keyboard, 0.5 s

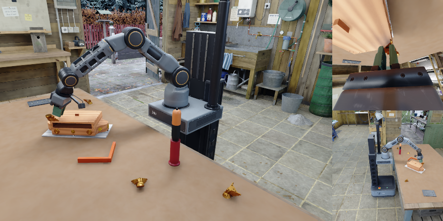R -497 425 957, -39 92 2, -7 -1 -100, 12. Base. Camera 549, 1 39 92, 100 -3 0

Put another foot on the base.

> d4 r33 w95 k6 e27 l2 z11
